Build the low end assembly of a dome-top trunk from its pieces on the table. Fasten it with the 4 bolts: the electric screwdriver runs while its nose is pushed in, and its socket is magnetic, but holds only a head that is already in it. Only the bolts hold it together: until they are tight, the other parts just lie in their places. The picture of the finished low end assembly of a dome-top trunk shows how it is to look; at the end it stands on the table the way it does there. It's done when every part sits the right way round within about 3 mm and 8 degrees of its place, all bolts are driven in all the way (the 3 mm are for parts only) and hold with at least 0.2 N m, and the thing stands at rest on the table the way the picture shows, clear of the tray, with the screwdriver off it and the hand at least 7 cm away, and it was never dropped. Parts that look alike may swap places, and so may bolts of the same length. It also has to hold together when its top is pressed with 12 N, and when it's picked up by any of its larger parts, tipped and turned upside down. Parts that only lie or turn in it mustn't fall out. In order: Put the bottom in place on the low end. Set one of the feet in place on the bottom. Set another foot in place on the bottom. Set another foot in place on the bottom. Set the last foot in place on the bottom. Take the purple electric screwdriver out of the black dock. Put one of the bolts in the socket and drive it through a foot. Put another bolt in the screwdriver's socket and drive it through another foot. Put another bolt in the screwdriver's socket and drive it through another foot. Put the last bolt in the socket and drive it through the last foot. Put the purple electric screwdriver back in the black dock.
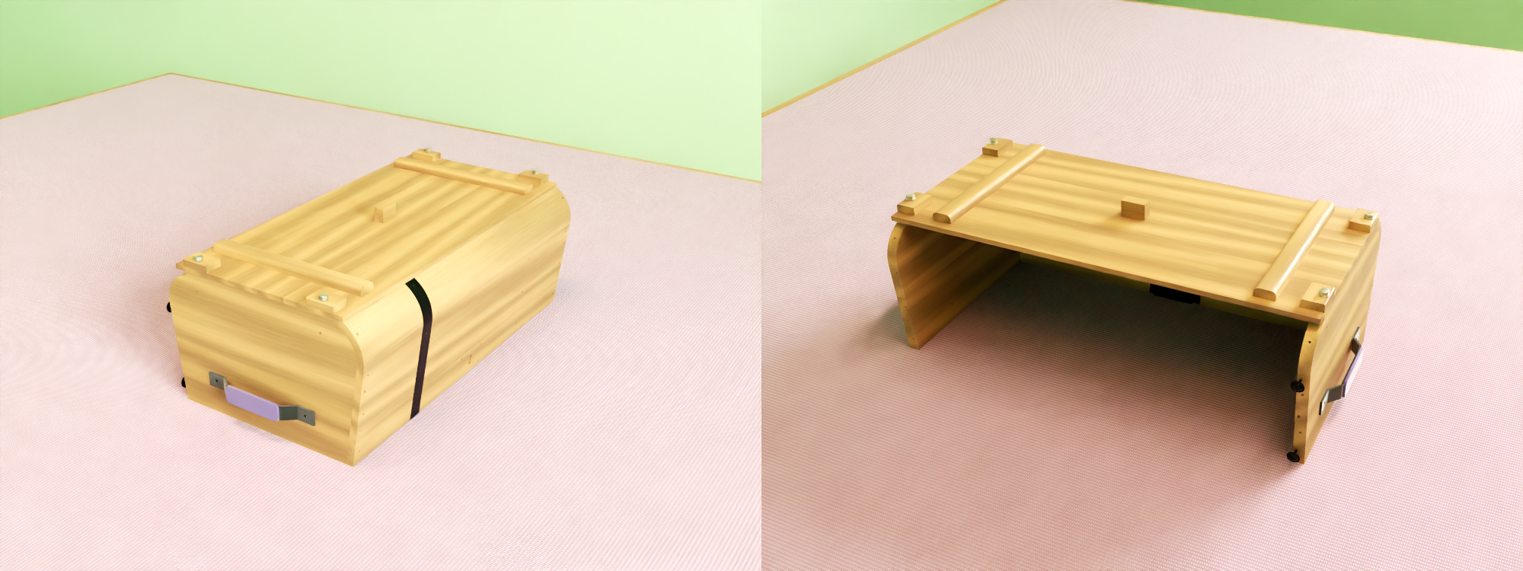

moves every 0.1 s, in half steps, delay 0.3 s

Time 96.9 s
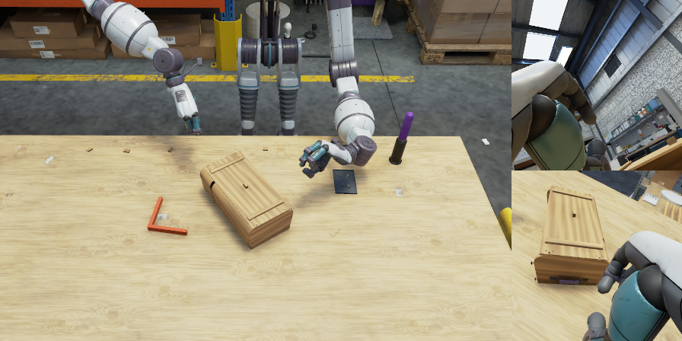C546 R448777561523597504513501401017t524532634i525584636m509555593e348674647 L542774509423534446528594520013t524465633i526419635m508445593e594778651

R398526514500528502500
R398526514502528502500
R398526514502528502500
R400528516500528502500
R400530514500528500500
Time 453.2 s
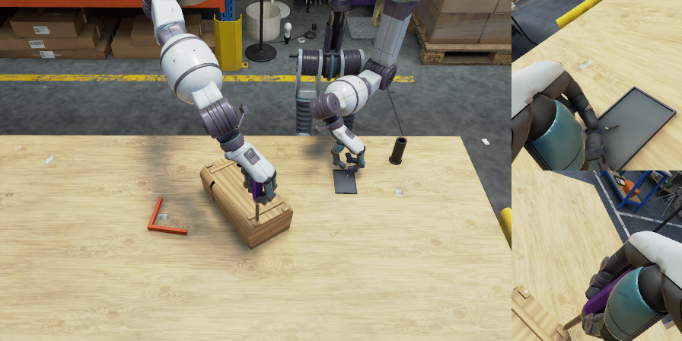C546 R506750466498600502578502437019t522537653i533576654m509578654e436660574 L588811546497599484407503536000t524456633i527427635m509446592e631782656

R500500500
R500500500
R500502500
R500502500
R500502500
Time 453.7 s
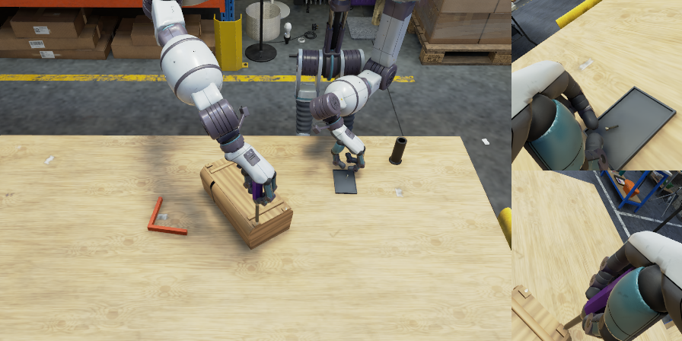C546 R506751465498600502578502437019t522537653i533576654m509578654e436661574 L588811546497599484407503536000t524456633i527427635m509446592e631782656

R500504500
R502506500t502517496
R502504500
hold
hold
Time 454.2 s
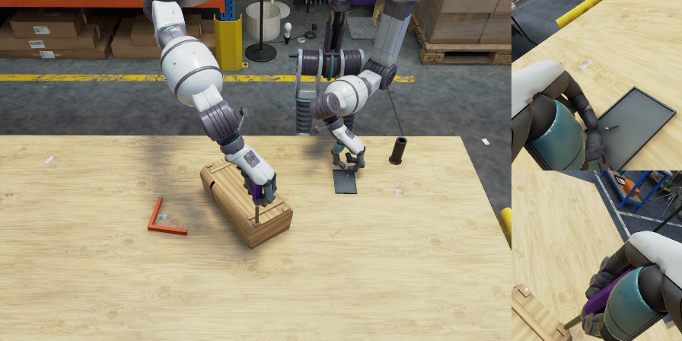C546 R506752465498600502578502437019t522537653i533576654m509577654e437662574 L588811546497599484407503536000t524456633i527427635m509446592e631782656

hold
hold
hold
hold
hold
Rm500492497
hold
hold
hold
hold
hold
hold
hold
hold
hold
hold
hold
hold
Rt501516495
hold
hold
hold
hold
Rt501517495
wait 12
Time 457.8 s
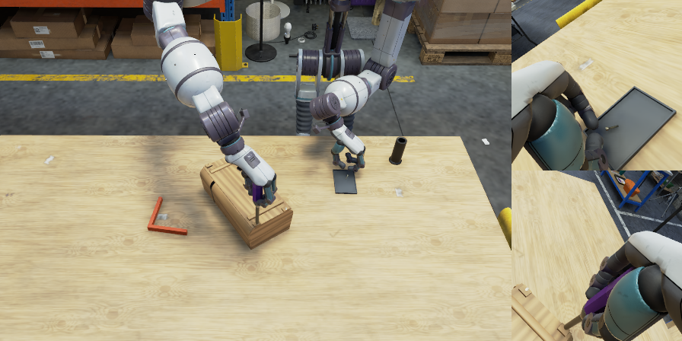C546 R506753465498600502578502437019t523537653i533576654m510578654e437662574 L588811546497599484407503536000t524456633i527427635m509446592e631782656

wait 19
Rt501520494i498492498m499490496
R500500502t503531489i498487496m499485494
R500504502t503534487i498485495m499484493
R500506500t503534487
R498508500
R498510500
R500510500
R500510500i497485495
